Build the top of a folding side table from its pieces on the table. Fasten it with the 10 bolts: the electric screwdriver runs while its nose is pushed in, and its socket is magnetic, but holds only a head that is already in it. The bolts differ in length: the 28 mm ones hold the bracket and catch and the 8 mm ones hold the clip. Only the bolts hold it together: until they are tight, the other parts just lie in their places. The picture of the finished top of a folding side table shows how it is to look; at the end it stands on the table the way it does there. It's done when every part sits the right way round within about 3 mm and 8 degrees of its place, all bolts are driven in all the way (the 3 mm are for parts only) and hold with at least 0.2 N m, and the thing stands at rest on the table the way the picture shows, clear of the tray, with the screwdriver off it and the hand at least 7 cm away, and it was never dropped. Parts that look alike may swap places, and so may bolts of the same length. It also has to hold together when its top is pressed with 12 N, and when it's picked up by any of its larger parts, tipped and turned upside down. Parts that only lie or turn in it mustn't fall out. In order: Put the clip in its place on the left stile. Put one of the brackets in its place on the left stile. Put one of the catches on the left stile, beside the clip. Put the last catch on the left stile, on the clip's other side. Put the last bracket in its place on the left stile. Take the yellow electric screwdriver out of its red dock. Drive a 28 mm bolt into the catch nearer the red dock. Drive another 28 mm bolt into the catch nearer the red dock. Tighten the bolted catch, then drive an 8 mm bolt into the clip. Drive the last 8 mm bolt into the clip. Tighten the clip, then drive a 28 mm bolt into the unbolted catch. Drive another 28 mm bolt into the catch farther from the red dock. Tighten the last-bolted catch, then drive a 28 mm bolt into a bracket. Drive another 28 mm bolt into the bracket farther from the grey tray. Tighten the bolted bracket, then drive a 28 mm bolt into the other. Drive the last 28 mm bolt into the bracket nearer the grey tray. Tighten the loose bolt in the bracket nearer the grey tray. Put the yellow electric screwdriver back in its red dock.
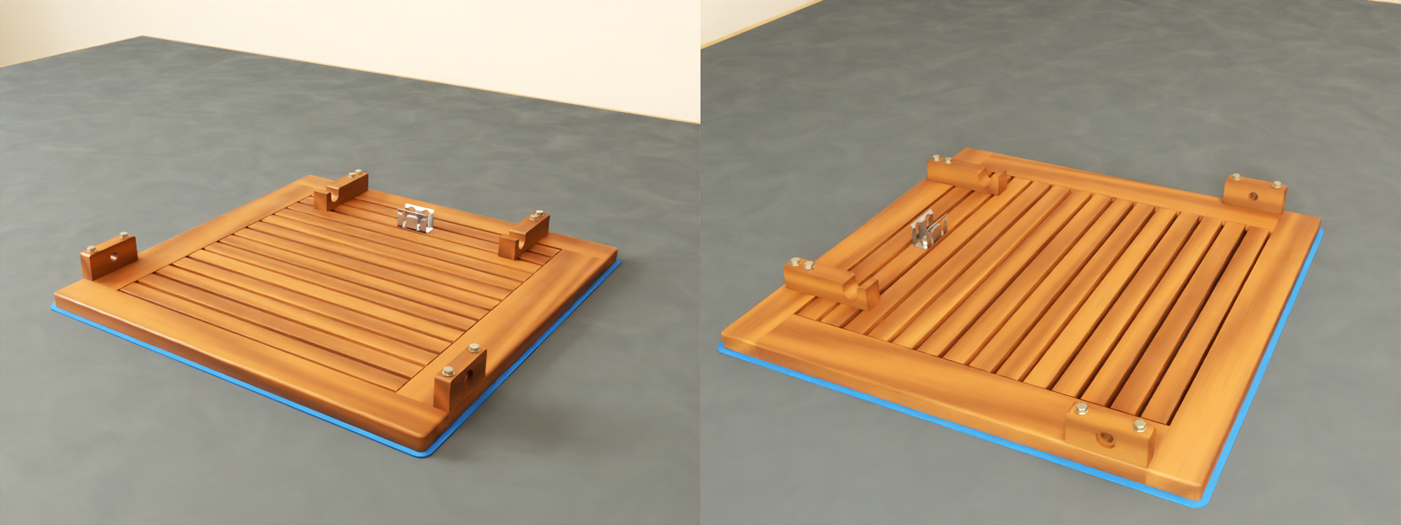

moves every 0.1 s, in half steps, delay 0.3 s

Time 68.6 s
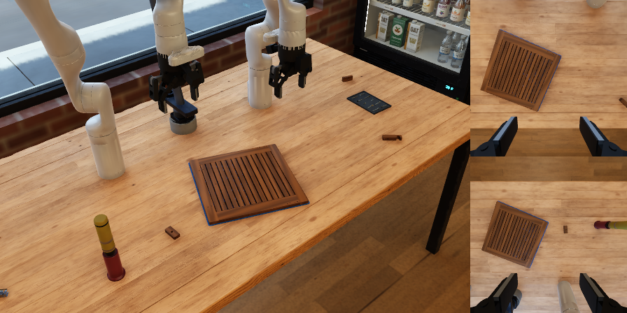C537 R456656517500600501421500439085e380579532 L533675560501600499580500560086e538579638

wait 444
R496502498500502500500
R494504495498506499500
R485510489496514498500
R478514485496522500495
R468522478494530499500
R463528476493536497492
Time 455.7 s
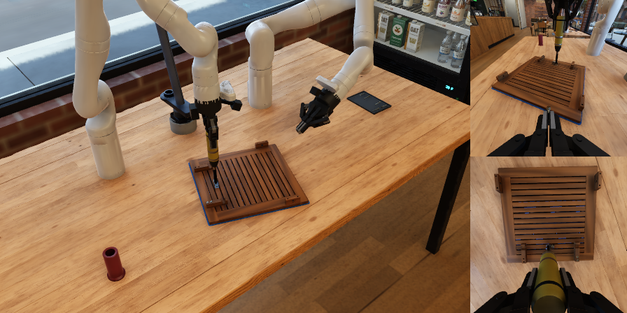C537 R474704543501600499523499403033e411576556 L545725585431551449439498579002e612643692

hold
hold
hold
hold
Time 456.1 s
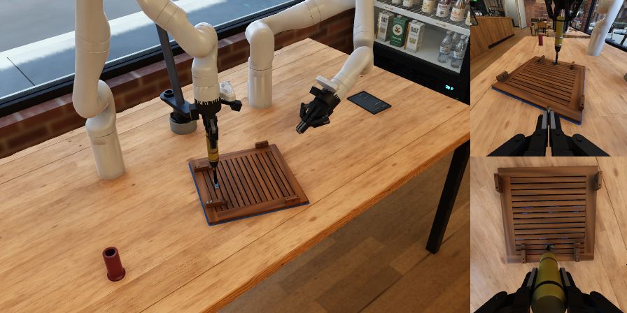C537 R474704543501600499523499403033e411576556 L545725585431551449439498579002e612643692

hold
hold
hold
hold
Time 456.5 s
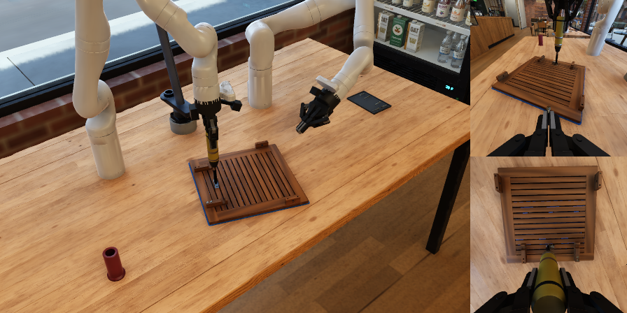C537 R474704543501600499523499403033e411576556 L545725585431551449439498579002e612643692

R500500500
R500502500
R500506500
R498510499
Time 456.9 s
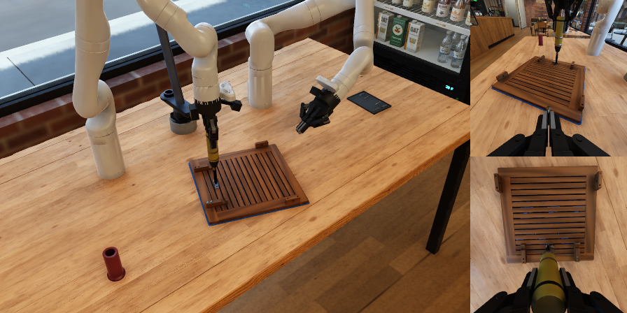C537 R474704543501600499523499403033e411576556 L545725585431551449439498579002e612643692

R498512499
R498512499e505502489
R500510500
hold
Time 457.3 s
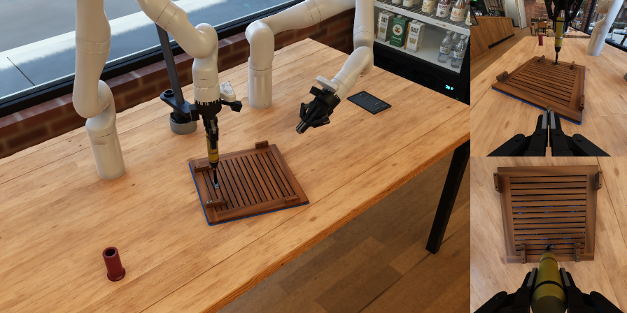C537 R474705543501600499523499403033e412576556 L545725585431551449439498579002e612643692

hold
R498508499
hold
R499508497
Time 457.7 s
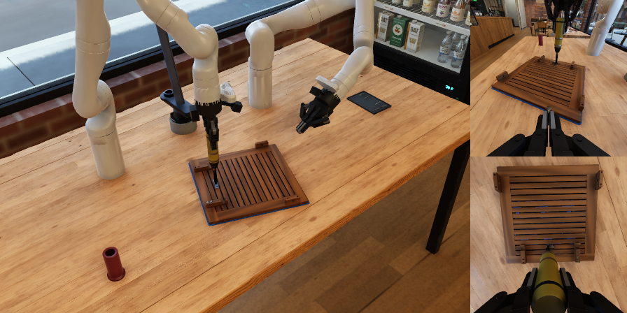C537 R474705543501600499523499403033e412576555 L545725585431551449439498579002e612643692

hold
R498510499
hold
hold
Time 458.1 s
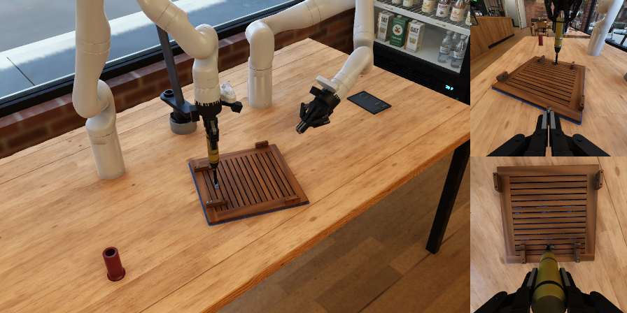C537 R474705542501600499523499403033e412576555 L545725585431551449439498579002e612643692

hold
hold
hold
hold
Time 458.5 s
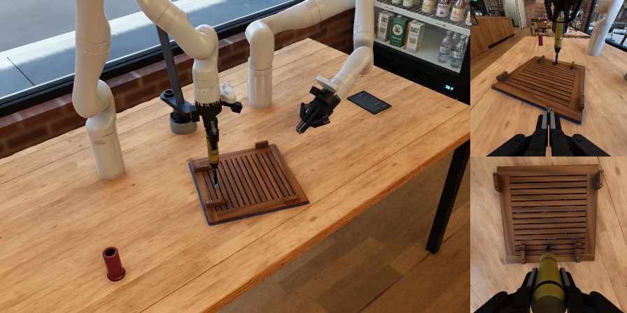C537 R474705542501600499523499403033e412577554 L545725585431551449439498579002e612643692

hold
R499510497
hold
hold
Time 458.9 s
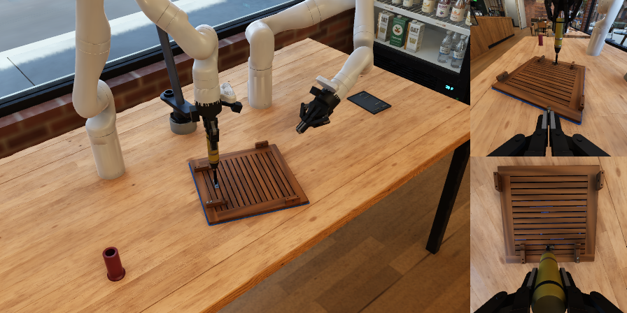C537 R474706542501600499524499403033e412577554 L545725585431551449439498579002e612643692

R498508499
hold
hold
hold
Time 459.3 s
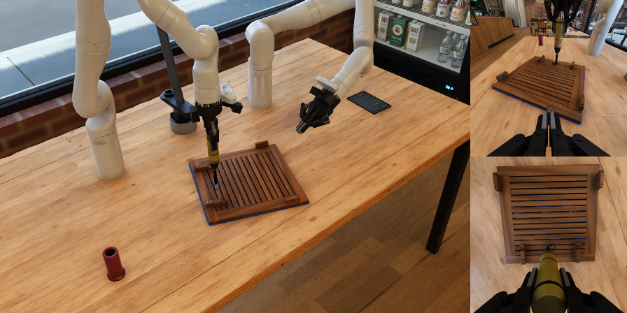C537 R474706542501600499523499403033e413577554 L545725585431551449439498579002e612643692

hold
hold
hold
hold
hold
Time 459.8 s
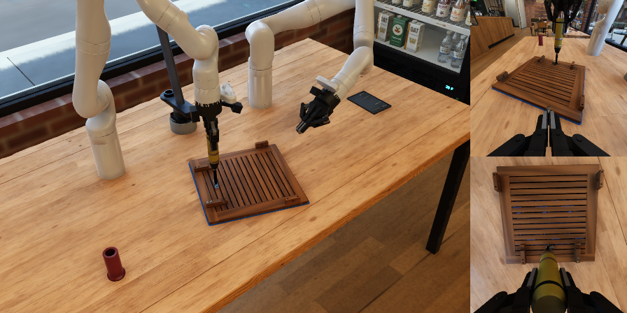C537 R474706542501600499523499403033e413577554 L545725585431551449439498579002e612643692

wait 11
R498506499
hold
R498502499
R498498499
R498490499
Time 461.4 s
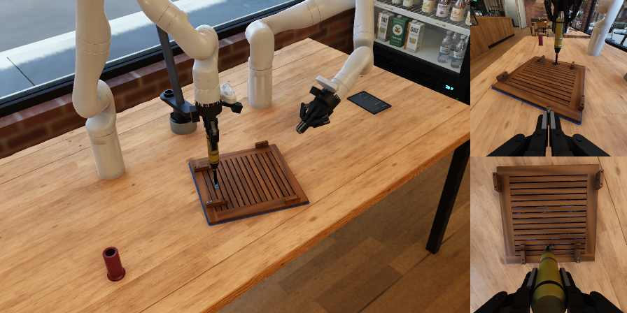C537 R474706542501600499523499403033e413577554 L545725585431551449439498579002e612643692

R498486499
R498474499
R501460498
R502456501
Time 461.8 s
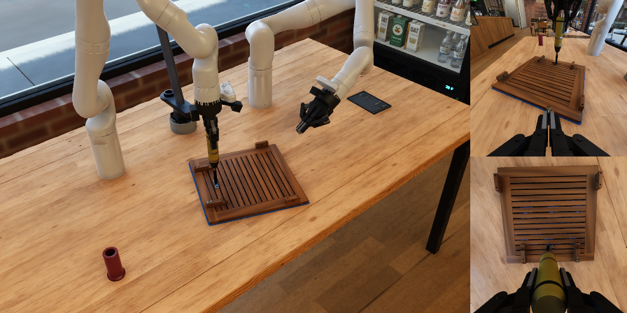C537 R474705542501600499523499403033e412576555 L545725585431551449439498579002e612643692

R505454503503500499500
R522452510504500495500
R544456519506500492500
R565464531510500489500
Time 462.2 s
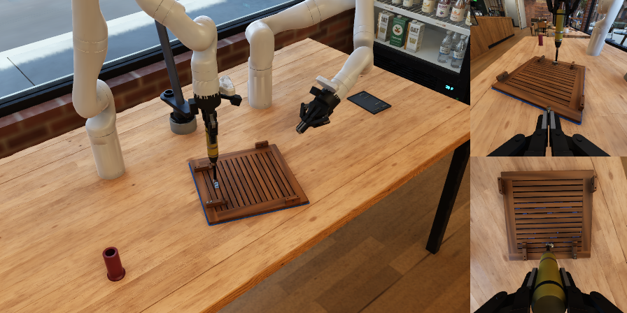C537 R474699542501600499523499403033e408575556 L545725585431551449439498579002e612643692

R580472540514500485500
R590478547515500483500
R595476547515500483500
R596474546516500481500
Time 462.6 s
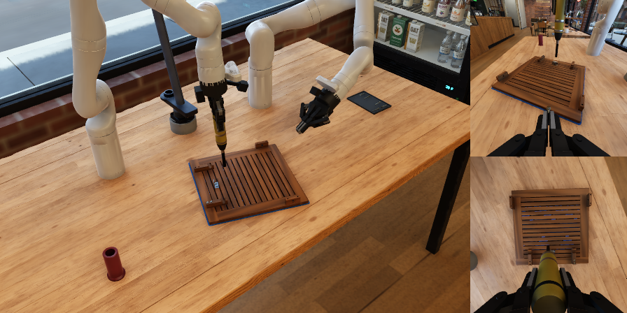C537 R482690546506600503523502403033e407575557 L545725585431551449439498579002e612643692

R592476544516500481500
R592476544516500481500
R594478540516500481500
R584484538512500484500
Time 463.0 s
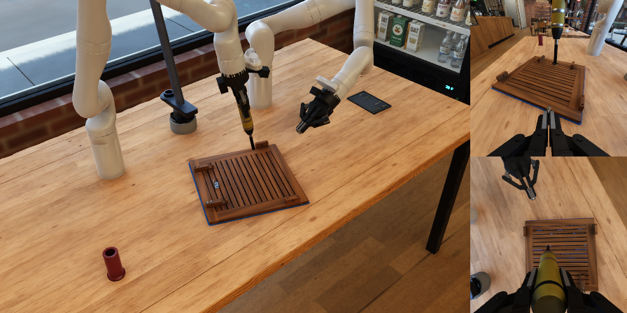C537 R501685556518597514523509403033e414577554 L545725584431551449439498579002e612643692

R570492535510500487500
R550500530507500490500
R533510518e519510489
R516514512502500496500
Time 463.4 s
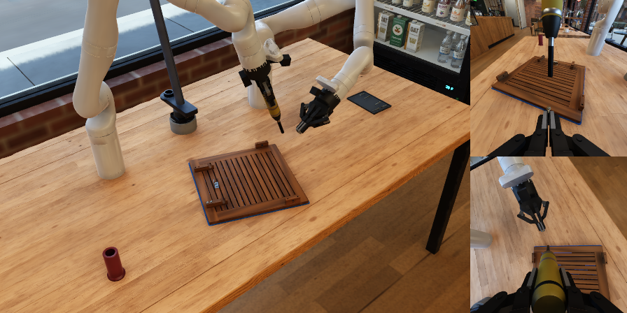C537 R520681564529593524525516405033e422580552 L545725585431551449439498579002e612643692

R508510506
L500498500
hold
hold
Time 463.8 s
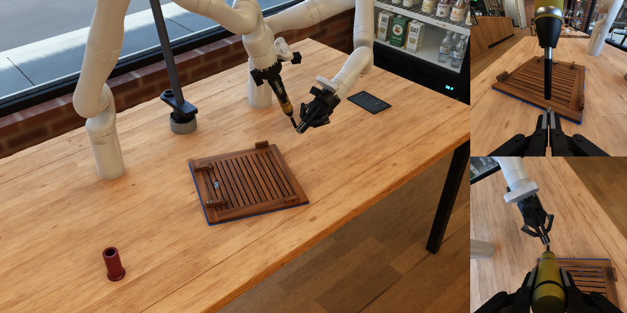C537 R527683569533591527526518405033e427582550 L545725585431551449439498579002e612643692

hold
hold
hold
hold
hold
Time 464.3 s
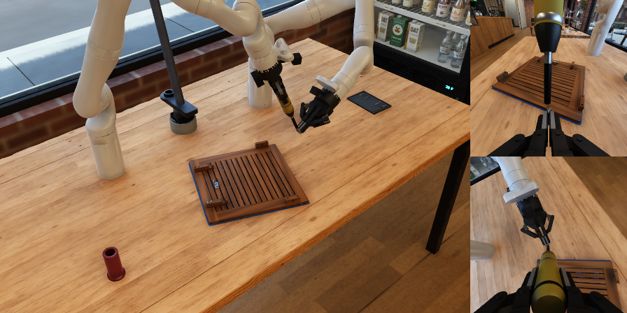C537 R528684569534590527526518405033e427583550 L545725585431551449439498579002e612643693

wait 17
R500500500
R502502501
R503504504
R504504506
R502504505499496497500
R501502503496486494500
R500502500493476492500 L500500500
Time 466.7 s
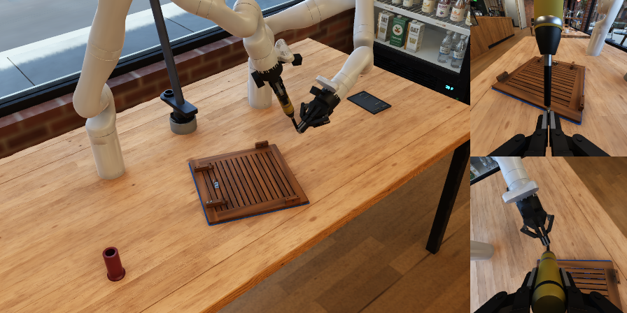C537 R528685570534590527526518405033e428583550 L545725585431551449439498579002e612643692

R502500501489470490500
R499500502487468490500
R499500502487468490500
R499500502489466490500
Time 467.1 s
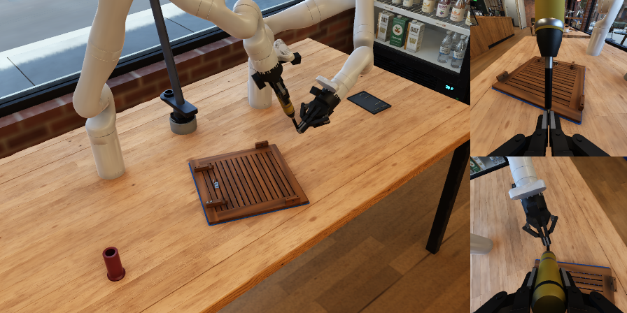C537 R529685570534590527535515408033e428583549 L546725585431551449439498579002e612643692

R502500501489466490500
R502500501489466490500
R502500501487466490500
R500500500488466488500
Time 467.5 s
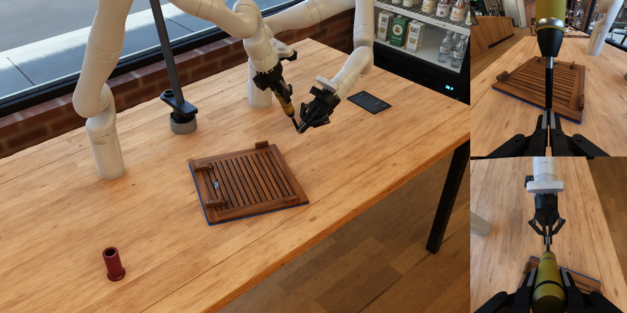C537 R529685570534590527559502420033e428583547 L546725585431552449439498579002e612643692

R500502500488468488500
R500502500490468489500
R501500503487468490500
R502500501487468490500
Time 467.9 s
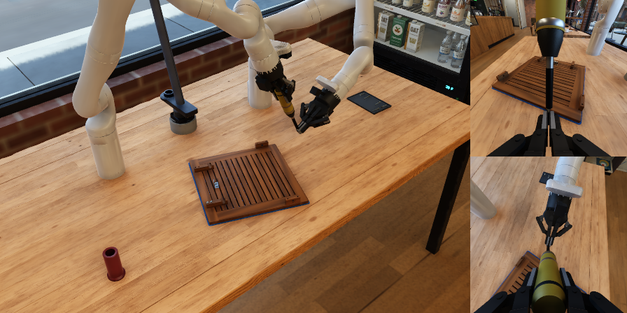C537 R529685570534590527575491435033e428584545 L546725585431552449439498579002e612643692

R501500503489468490500
R502502501491472491500
R502504501494480493500
R501504503495490496500
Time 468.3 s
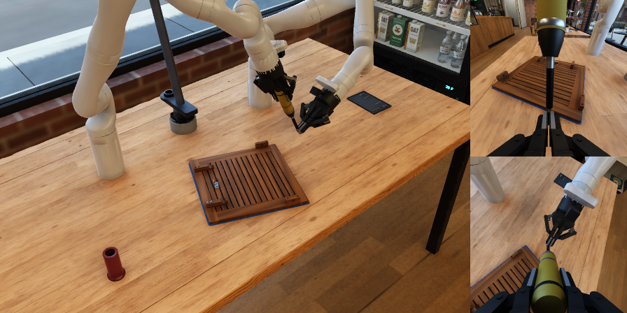C537 R529685571534590527587481456033e428585543 L546725585431552449439498579002e612643692

R502504501
R502502501501500498500
R502502501
hold
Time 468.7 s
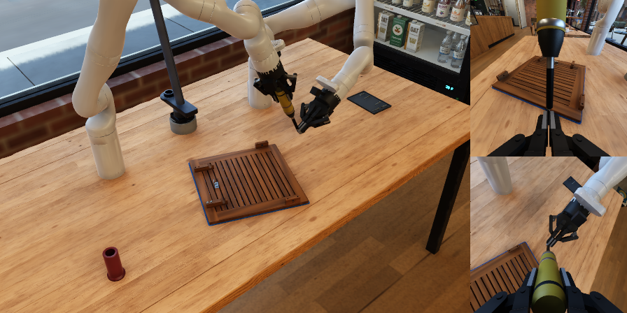C537 R529685571534590528592474471033e429585541 L546725585431552449439498579002e612643692

hold
hold
hold
hold
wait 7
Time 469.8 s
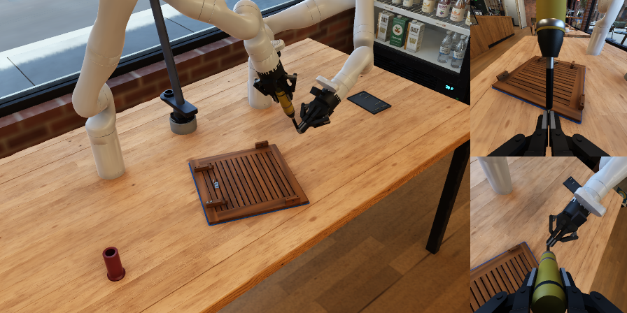C537 R529685571534590528592474471033e429585541 L546725585431552449439498579002e612643692

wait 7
R500498500
R498498499
hold
R500500500502506501500
R501500503505514504500
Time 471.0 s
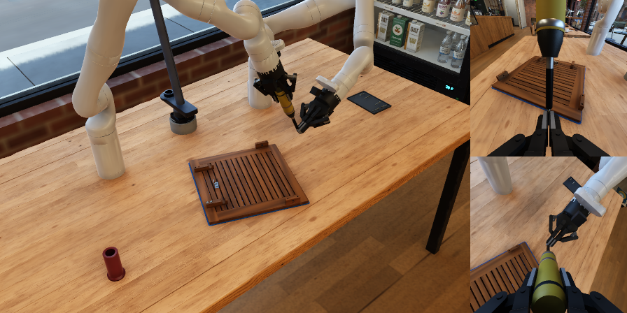C537 R529685571534590528592474471033e428585541 L546725585431552449439498579002e612643692

R503500504508522506500
R504502502512528508500e504502502
R502500501514532509500
R502498501514534509500
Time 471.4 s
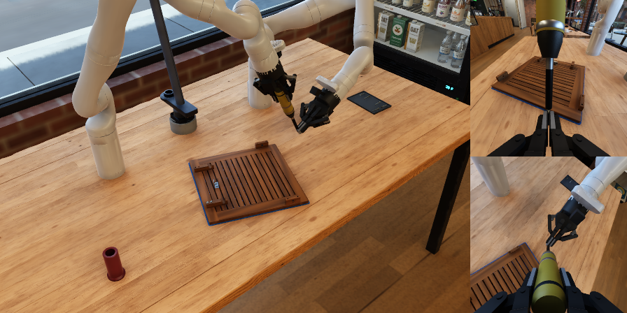C537 R529685571534590527590477464033e428585542 L546725585431551449439498579002e612643692

R500498500514534509500
R501498503513534510500
R502498501513534510500
R502498501514532509500
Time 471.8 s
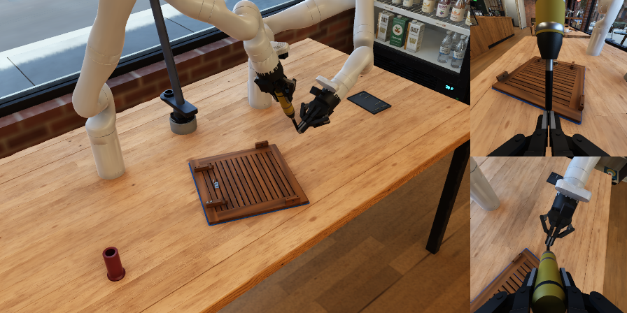C537 R529686570534590528582486445033e428585543 L546725585431551449439498579002e612643693

R500498500514532509500
R500498500514534509500
R502496501513534510500
R500498500514532509500
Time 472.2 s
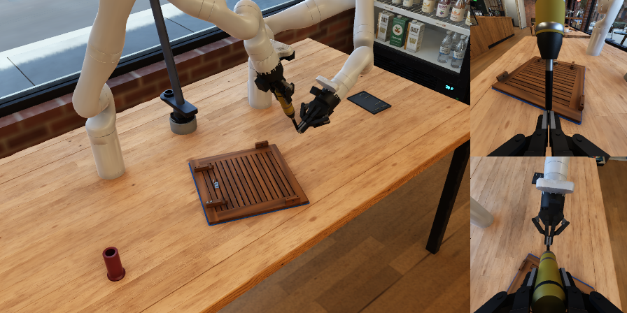C537 R529686570534590527565499424033e429584546 L546725585431551449439498579002e612643692

R500498500512532508500
R499500502512532508500
R501498503511528510500
R502502501509520504500
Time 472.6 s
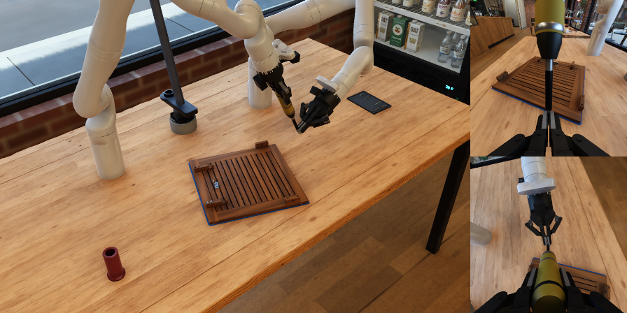C537 R529686570534590527544510411033e429584549 L546725585431551449439498579002e612643693

R502502501505512503500
hold
hold
hold
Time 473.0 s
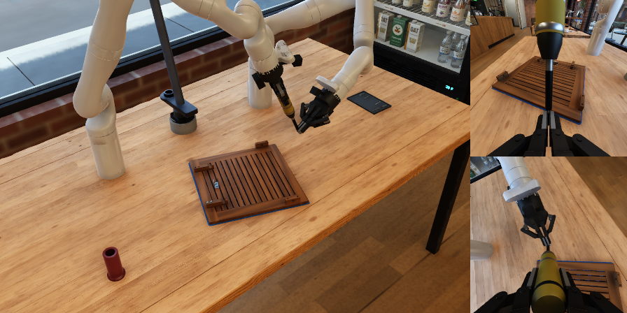C537 R529686571534590527527518405033e429583551 L546725585431552449439498579002e612643692

hold
hold
hold
hold
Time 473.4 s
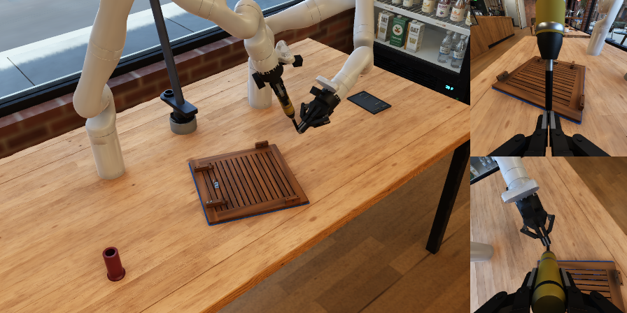C537 R529686571534590527525518405033e429583551 L546725585431552449439498579002e612643692

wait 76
L498500499499500502514
L498500499499500502507
hold
hold
hold
hold
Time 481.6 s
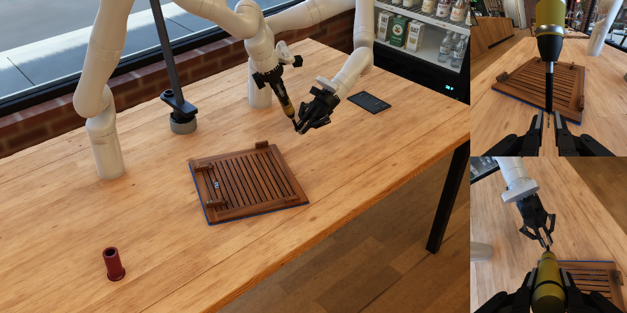C537 R529686571533590527526519405033e429583551 L545725584431551449439497580021e613644692

hold
hold
L504498502
R498496499 L508494506
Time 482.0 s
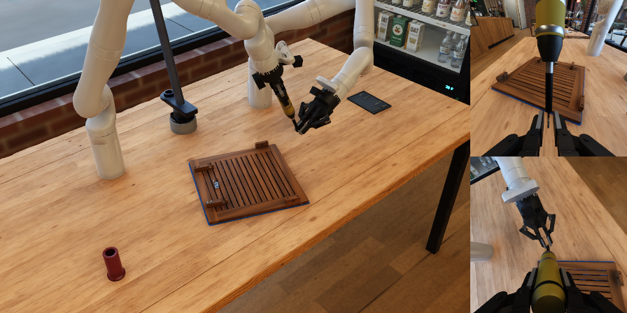C537 R529686571534590527526519405033e429583551 L545725584431551449439497579013e613644693

R494494499 L516488512
R481492498499500502500 L525480521
R463490494496500503500 L534478527504498500500
R443488490493500506500 L539480530510494502500
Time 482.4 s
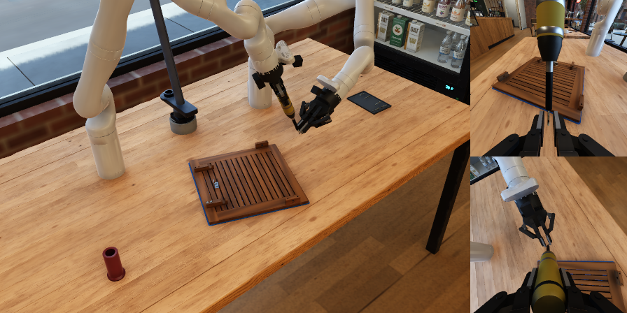C537 R529686571534590527526519405033e429583551 L546724585431551449439497579013e612643693

R424488488491500509500 L537486529515490505500
R409490486490500513500 L535498528523486507500
R399494483489500515500 L531506528529484509500
R395496483489500515500 L531508528531482510500
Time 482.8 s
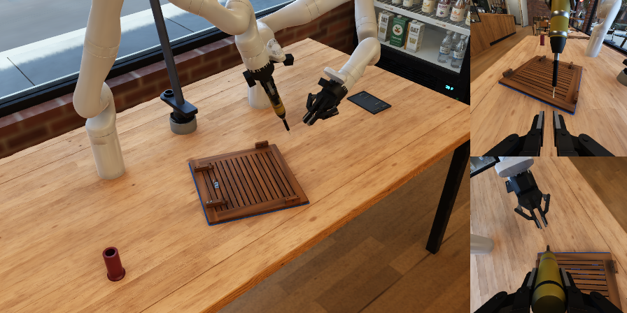C537 R520684569531592524525516404033e424580553 L554720591432553449437493577013e609638699

R394500485489500515500 L532510526531480508500
R395500488489500515500 L532510526530478507500
R398500487488500516500 L531510528530478507503
R399502485488500516500 L533508529530478507500
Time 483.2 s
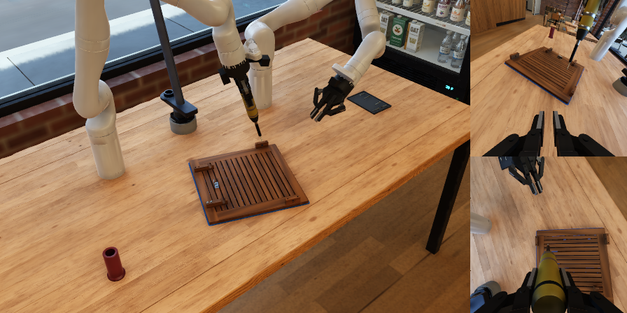C537 R499683566522596516523511403033e410576558 L560721597435558452429474566013e604629700

R399508481489500515500 L532508526530478507500
R403510480489500515500 L532508526530476507496
R411514482489500515500 L531508528530476507500
R427520485490500511500 L531508528528476507500
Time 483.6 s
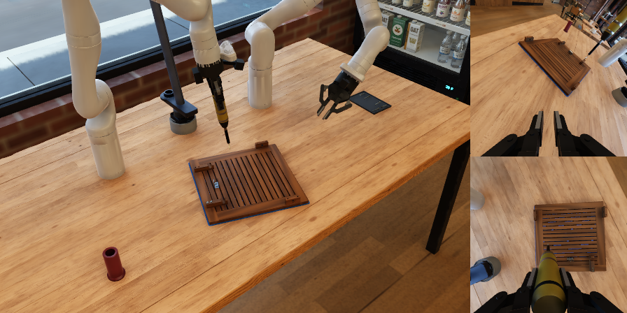C537 R477684563512599507523505403033e398573563 L567723603439565455422458546016e599620697

R443526489494500508500 L531508528529476505500
R468526493495500506500 L533506529529474505500
R484522497 L532504526529474505500
R495516502 L532506526526472506500
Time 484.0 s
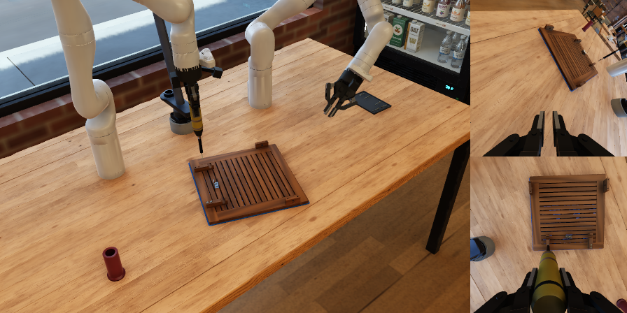C537 R460688560504600500522500403033e388572566 L574724609443571458418446521012e595613694

R497510501 L530506525524472505500
L532508531525472503500
L529506527525472503503
L531506528525472503500
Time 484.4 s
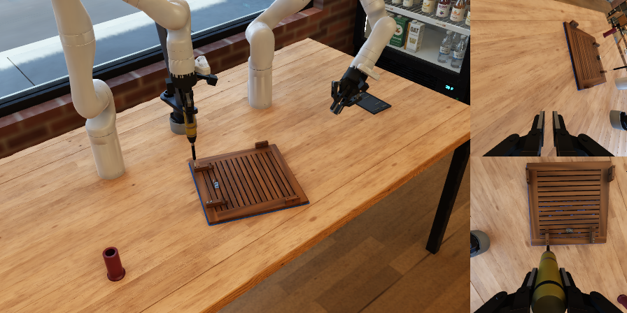C537 R457692559502600499522498403033e388572566 L580726615448576462419442494012e591607690

L531508528523472502500
L531508528523470502496
L529508527523470502500
L529506527523470502500
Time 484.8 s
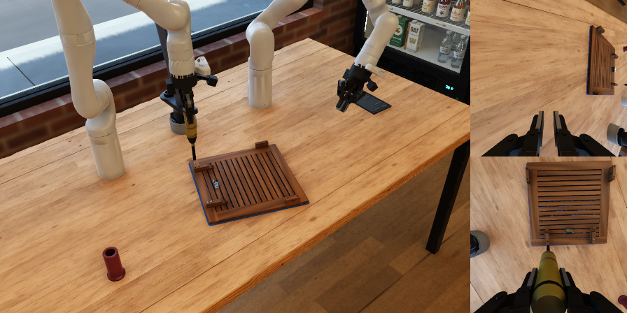C537 R457693559501600499522498403033e388572566 L587727621453581466425443467015e587602686

L530506525522470500500
L528506524522470500500
L529506527521468501500
L534504527520468501500
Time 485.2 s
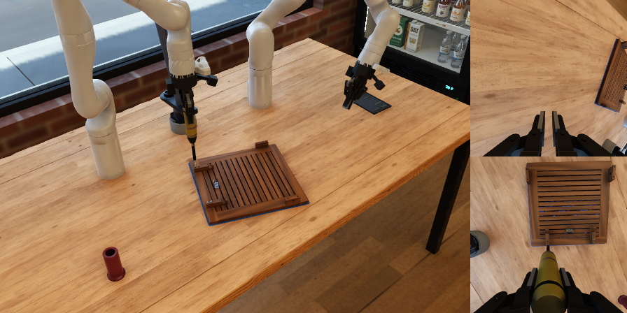C537 R457692559501600499522498403033e388572566 L593728627459586470436449443011e585599682

L533502529521468499500
L534502527519466498500
L533502529519466498500
L533502529519466498500
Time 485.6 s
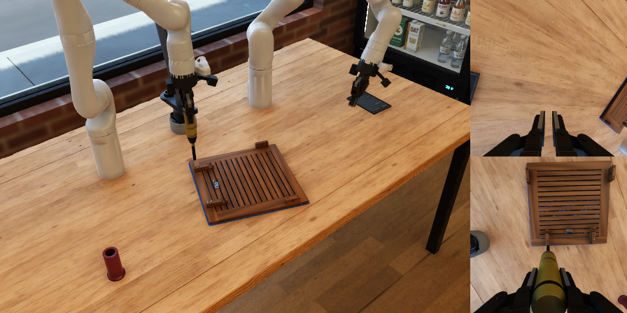C537 R457692559501600499522498403033e388572566 L599729633465590474452459423011e582596677

L532500526517468497500
L535500530517466497500
L533500529517466497500
L533500529515466496500
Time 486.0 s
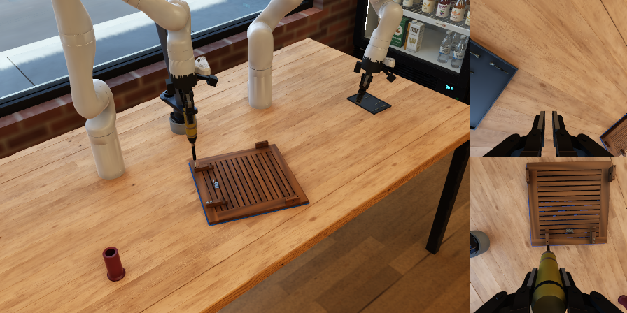C537 R457692559501600499522498403033e388572566 L606730639472593478473471408011e580594673

L531500528516466494500
L534500532516464494500
L533504529514464493500
L532506531513464495500
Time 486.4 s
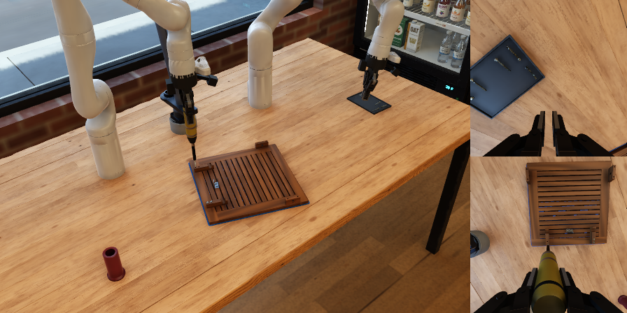C537 R457692559501600499522498403033e388572566 L613730645479596483496481402011e578593670

L529508527512466494500
L531512528512464493500
L529516527512464493500
L530520525511464492500
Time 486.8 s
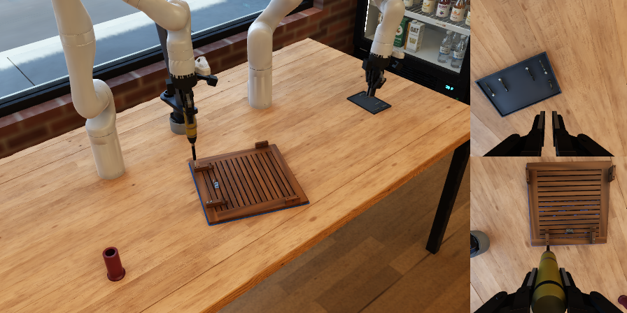C537 R457692559501600499522498403033e388572566 L619730651486598488522491403011e577592666

L527524526509466491500
L524526520509470491500
L519526516508474493500
L513526510506482496500
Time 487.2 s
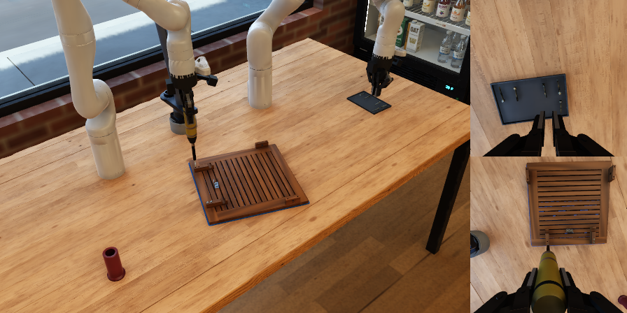C537 R457692559501600499522498403033e388572566 L625733656493599492543496410011e579593662

L506524507504490497500
L502520501
L500512500
L501506498
